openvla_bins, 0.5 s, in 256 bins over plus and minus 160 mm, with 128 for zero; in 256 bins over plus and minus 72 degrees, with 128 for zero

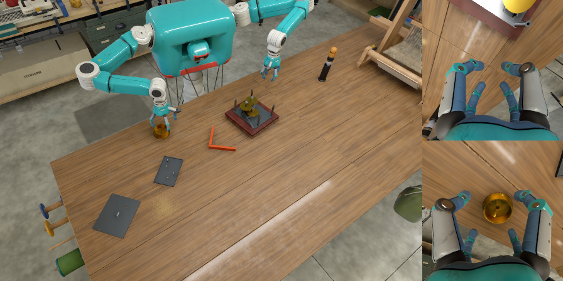R -229 -94 1344, 1 62 78, -91 34 -26, 95, tips 0 -54 123, 54 0 124, 0 54 124, -54 0 123. L 306 -341 1435, 0 62 78, -92 31 -24, 44, tips 0 28 123, 29 0 123, 0 -29 123, -29 0 123. Base. Camera 1845, 0 -62 -79

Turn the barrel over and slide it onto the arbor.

112 133 131 128 127 129 205 128 128 128 128 128 128 128 128 128 128 128 128 128 128 128 128 128 128 87 128 128 128 128 128 128 128 128 128 128 128 128 128 128 128
